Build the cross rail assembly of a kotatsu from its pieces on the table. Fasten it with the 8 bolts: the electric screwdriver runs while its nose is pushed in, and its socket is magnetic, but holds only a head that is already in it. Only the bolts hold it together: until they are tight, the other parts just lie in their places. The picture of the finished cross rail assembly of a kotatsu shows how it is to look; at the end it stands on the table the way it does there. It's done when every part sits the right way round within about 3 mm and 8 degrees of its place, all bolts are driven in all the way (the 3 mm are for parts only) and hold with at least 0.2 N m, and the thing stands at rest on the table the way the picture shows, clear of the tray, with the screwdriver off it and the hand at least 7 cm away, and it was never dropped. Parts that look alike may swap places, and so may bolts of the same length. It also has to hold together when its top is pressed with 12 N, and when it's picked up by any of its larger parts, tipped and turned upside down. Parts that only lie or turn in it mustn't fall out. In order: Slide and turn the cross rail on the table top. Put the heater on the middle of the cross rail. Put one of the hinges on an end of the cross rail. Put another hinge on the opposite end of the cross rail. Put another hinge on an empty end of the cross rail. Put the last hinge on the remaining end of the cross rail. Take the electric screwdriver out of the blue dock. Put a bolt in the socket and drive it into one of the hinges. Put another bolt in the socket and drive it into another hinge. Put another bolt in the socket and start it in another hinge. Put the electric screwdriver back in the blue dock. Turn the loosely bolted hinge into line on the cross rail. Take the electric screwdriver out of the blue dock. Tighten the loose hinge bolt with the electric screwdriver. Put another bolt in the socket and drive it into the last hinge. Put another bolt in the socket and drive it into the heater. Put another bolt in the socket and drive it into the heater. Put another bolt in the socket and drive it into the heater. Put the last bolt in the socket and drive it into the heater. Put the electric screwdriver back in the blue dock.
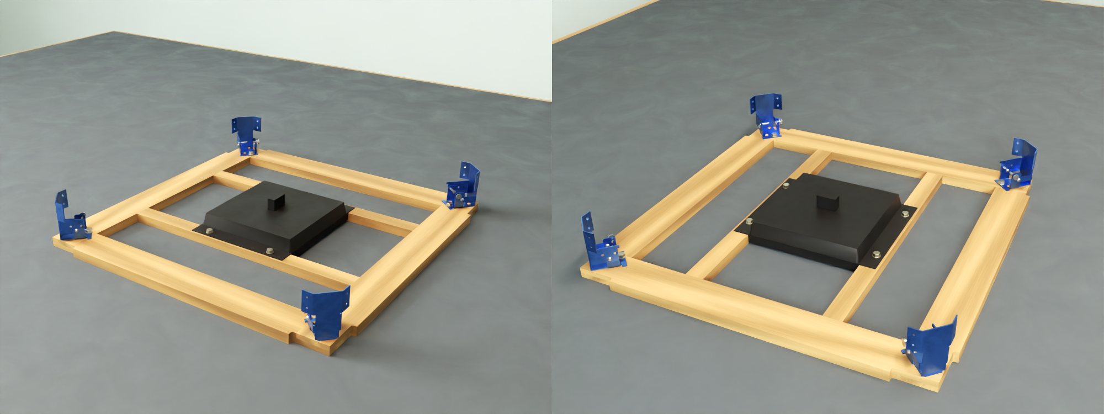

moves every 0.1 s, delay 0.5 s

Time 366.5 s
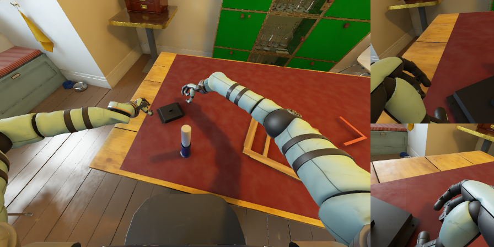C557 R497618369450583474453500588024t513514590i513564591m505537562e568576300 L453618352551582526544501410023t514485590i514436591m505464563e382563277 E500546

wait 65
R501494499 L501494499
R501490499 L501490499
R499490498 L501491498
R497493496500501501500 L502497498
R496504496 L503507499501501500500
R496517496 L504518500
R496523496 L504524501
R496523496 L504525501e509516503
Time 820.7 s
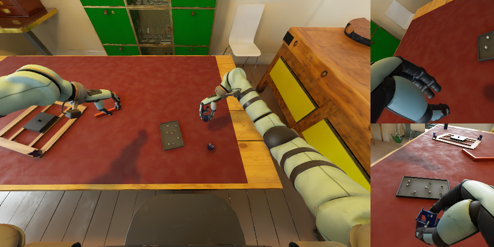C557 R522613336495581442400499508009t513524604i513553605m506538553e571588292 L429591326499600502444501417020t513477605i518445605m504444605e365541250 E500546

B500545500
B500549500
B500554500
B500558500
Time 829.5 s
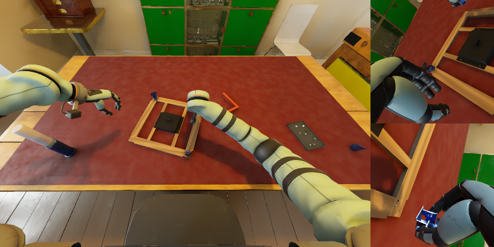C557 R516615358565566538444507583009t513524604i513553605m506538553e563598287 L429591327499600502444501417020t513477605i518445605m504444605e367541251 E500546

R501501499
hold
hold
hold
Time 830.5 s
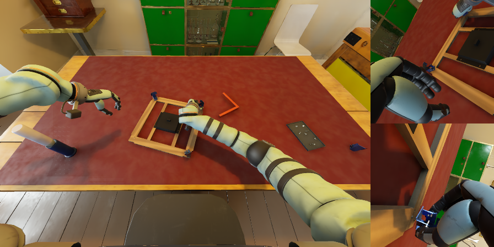C557 R515625360572556542449502586009t513524604i513553605m506538553e560599286 L429591327499600502444501417020t513477605i518445605m504444605e367541250 E500546

Rt502513496
hold
hold
Rt501513496
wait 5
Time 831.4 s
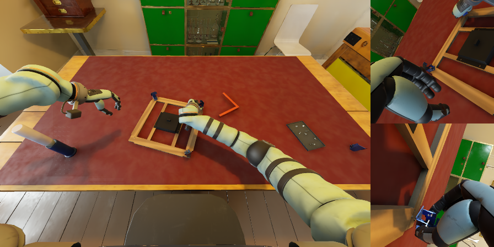C557 R515625360572556542449502586008t513525604i513553605m506538553e560599286 L429591327499600502444501417020t513477605i518445605m504444605e367541250 E500546

hold
hold
hold
hold
Rt500513496
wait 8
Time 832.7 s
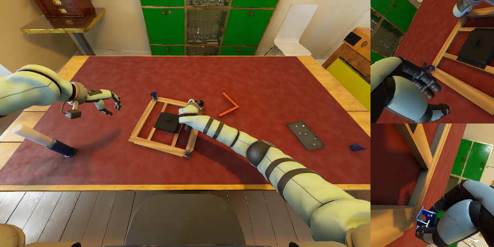C557 R515625360572556542449502586008t513525604i513553605m506538553e560599286 L429591327499600502444501417020t513477605i518445605m504444605e367541250 E500546

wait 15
R502499499
R502501498499498499500
R502502498
R502501499
R502501499
hold
R501500499
R500500499
hold
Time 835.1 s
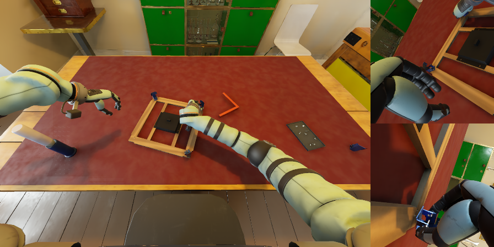C557 R515626360572556542447503585008t513525604i513553605m506538553e561599285 L429591327499600502444501417020t513477605i518445605m504444605e367541250 E500546

hold
R501499499
hold
hold
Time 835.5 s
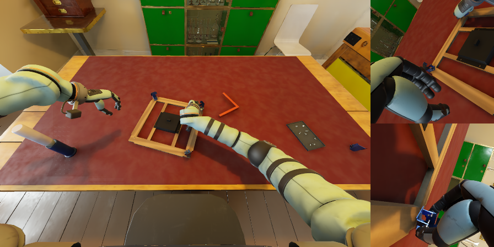C557 R516627360572556542447503585008t512525604i513553605m506538553e561599285 L429591327499600502444501417020t513477605i518445605m504444605e367541251 E500546

hold
hold
Rt502512497
hold
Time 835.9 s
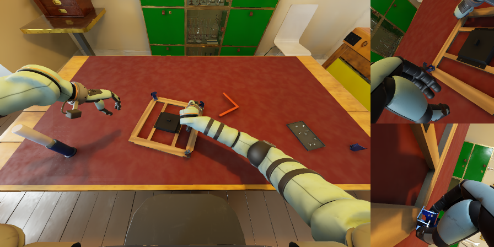C557 R516627360572556542447503585008t512525604i513553605m506538553e561599285 L429591327499600502444501417020t513477605i518445605m504444605e367541250 E500546

hold
hold
hold
hold
hold
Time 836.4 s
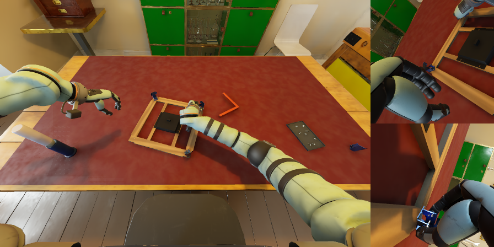C557 R516627360572556542447503585008t513525604i513553605m506538553e561599285 L429591327499600502444501417020t513477605i518445605m504444605e367541251 E500546

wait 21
Rt501512496
hold
hold
hold
hold
hold
hold
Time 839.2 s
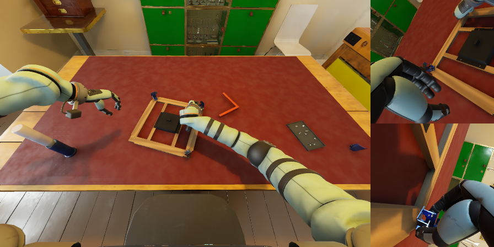C557 R516627360572556542447503585008t513525604i513553605m506538553e561599285 L429591327499600502444501417020t513477605i518445605m504444605e367541251 E500546

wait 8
Rt501507498i501492498
Rt500501500i500499500
Rt500499500i500501500
Rt500499500i500501500
Rt500498500i500502500
Rt500497500i500502500
Rt500492500i500508500m500499503
Rt500492500i500508500m500500505
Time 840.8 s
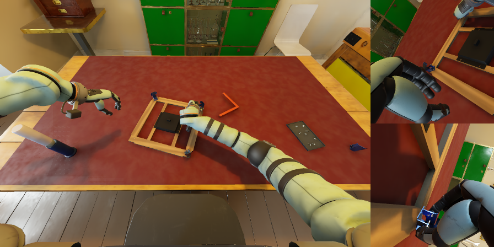C557 R515627360572556542447503585010t513524604i513554606m506538553e561599285 L429591327499600502444501417020t513477605i518445605m504444605e367541251 E500546

Rm500500506
Rm500500505
Rm500500504
Rm500499504
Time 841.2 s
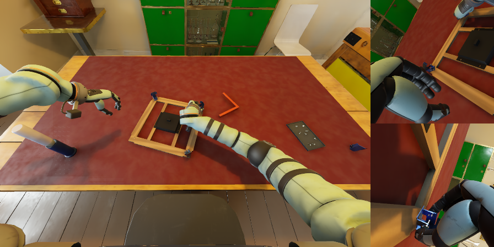C557 R516627360572556542447503585015t512520604i512558606m506538553e561599285 L429591327499600502444501417020t513477605i518445605m504444605e367541251 E500546

R500497498
R497495496
R494492494
R490487493
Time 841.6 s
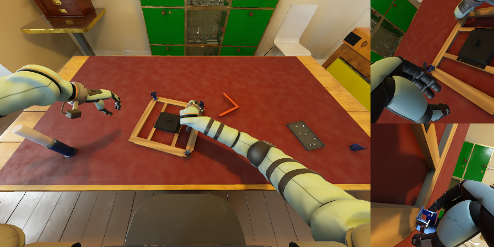C557 R516627360572556542447503585024t512515604i512564606m506537559e561599285 L429591327499600502444501417020t513477605i518445605m504444605e367541251 E500546

R488482492e493497503
R489477492
R492476493
R494481495
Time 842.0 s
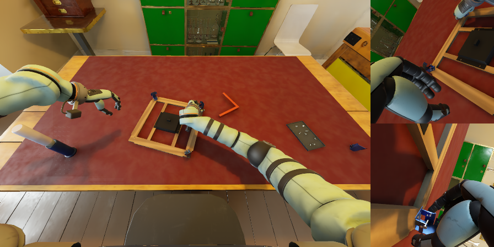C557 R514626359572556542447503585024t512514604i512564606m506536562e560600285 L429591327499600502444501417020t513477605i518445605m504444605e367541250 E500546

R497488497
R499494498
hold
hold
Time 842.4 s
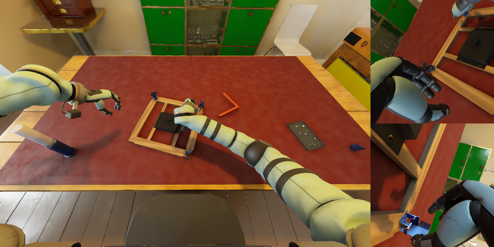C557 R509618356571556542447503585024t512514604i512564606m506536562e557599286 L429591327499600502444501417020t513477605i518445605m504444605e367541250 E500546

hold
hold
hold
hold
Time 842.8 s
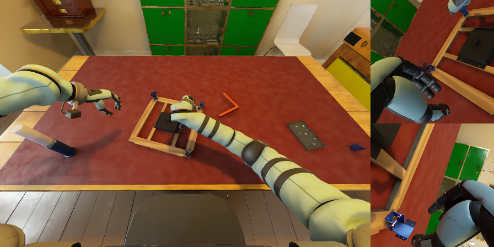C557 R508614355571556542447503585024t512514604i512564606m506536562e556599286 L429591327499600502444501417020t513477605i518445605m504444605e367541251 E500546

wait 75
R501495499
R501491500
R501484499
R501477499
R500474499
R500474499
R500480499
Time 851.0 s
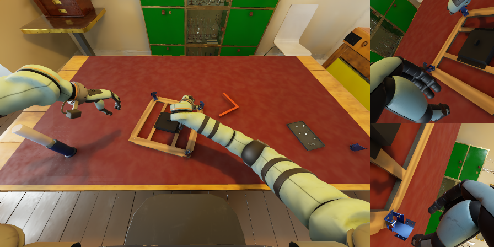C557 R508613355572556542447503585024t512514604i512564606m506536562e556599286 L429591327499600502444501417020t513477605i518445605m504444605e367541250 E500546

R501488500e500494505
R502493500
R501497499
hold
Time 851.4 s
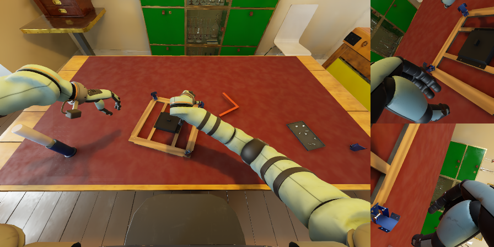C557 R508604355571556542447503585024t512514604i512564606m506536562e554597287 L429591327499600502444501417020t513477605i518445605m504444605e367541251 E500546

hold
hold
hold
B500495500
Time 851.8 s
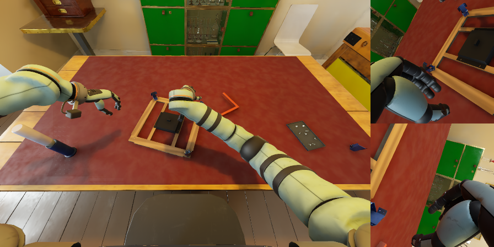C557 R508599355571556542447503585024t512514604i512564606m506536562e554596288 L429591327499600502444501417020t513477605i518445605m504444605e367541251 E500546

B500486500
B500476500
B501467500
B501458500
B500450500
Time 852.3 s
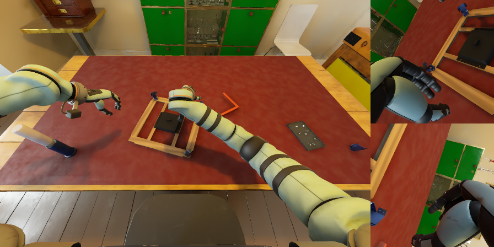C557 R508599355572555542447503585024t512514604i512564606m506536562e555596288 L430591327500600502444501417020t513477605i518445605m504444605e368541251 E500546

R501498499500499500500 B500444500
B501440501
B501436501
B501434500
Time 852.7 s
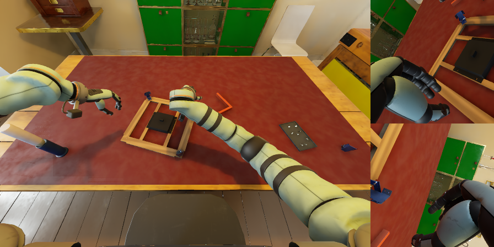C557 R509599355572556542448503585024t512514604i512564606m506536562e552596288 L430591327499600502444501417020t513477605i518445605m504444605e365541251 E500546

B501434500
B501435500
B501437500
B501442500
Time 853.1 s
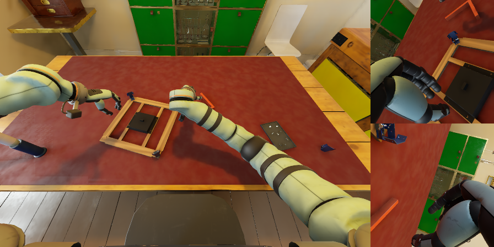C557 R508599355571556543447503585024t512514604i512564606m506536562e555596289 L430591327499600502444501417020t513477605i518445605m504444605e367541251 E500546

B500447500
B500454500
B501463500
B501471500
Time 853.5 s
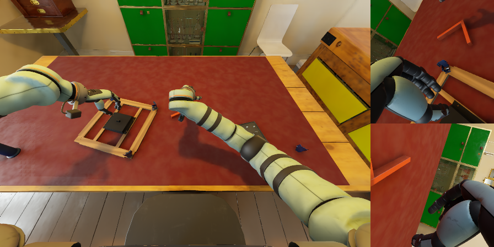C557 R507599355571556543447503585024t512514604i512564606m506536562e553596288 L429591326499600502444501417020t513477605i518445605m504444605e366541250 E500546

B500481500
B500491500
hold
hold
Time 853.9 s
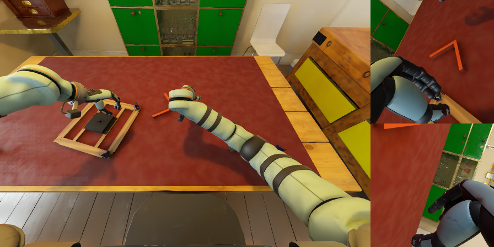C557 R507599355571556543447503585024t512514604i512564606m506536562e553596289 L429591327499600502444501417020t513477605i518445605m504444605e365541251 E500546

hold
hold
hold
hold
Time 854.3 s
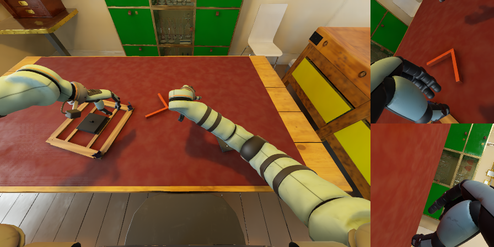C557 R507599355571556543447503585024t512514604i512564606m506536562e553596288 L429591326499600502444501417020t513477605i518445605m504444605e366541250 E500546

hold
hold
hold
hold
